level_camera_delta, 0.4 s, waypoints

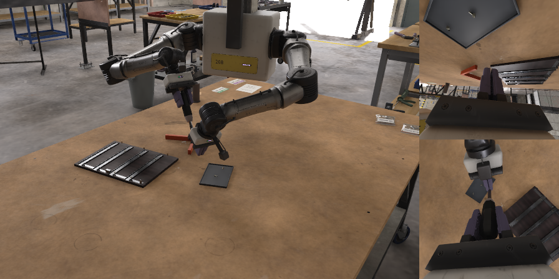R -79 467 1286, 30 78 -54, -87 0 -49, 27. L -24 603 1187, -25 87 43, -87 -1 -49, 2. Base. Camera 705, 1 43 90, 100 -2 0

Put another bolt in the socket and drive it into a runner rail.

R500499501500500500473 L500498501500500500499 B500500500
